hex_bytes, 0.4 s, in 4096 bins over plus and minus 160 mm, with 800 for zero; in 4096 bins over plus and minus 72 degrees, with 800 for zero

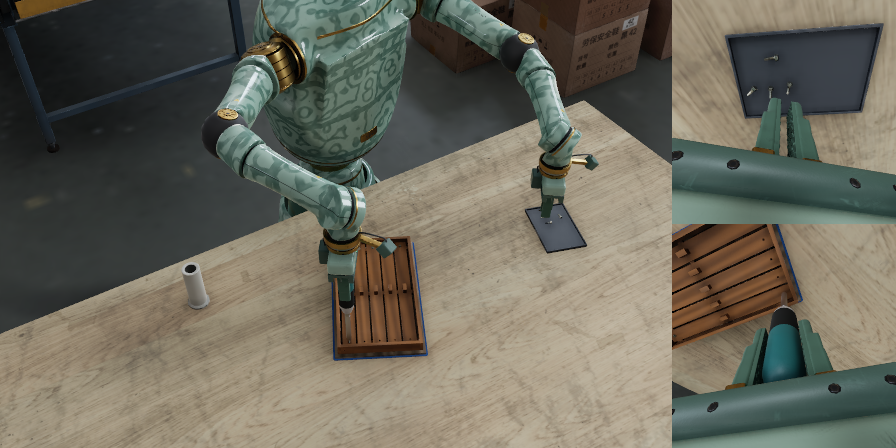R -44 1181 1051, 0 100 0, -12 0 -99, 31. L 419 1329 1400, -2 100 0, -11 0 -99, 9. Base. Camera 1374, -4 69 72, 100 5 0

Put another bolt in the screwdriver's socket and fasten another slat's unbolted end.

800800800800800800FFF82081682C7FB7F87DCEA3800800800
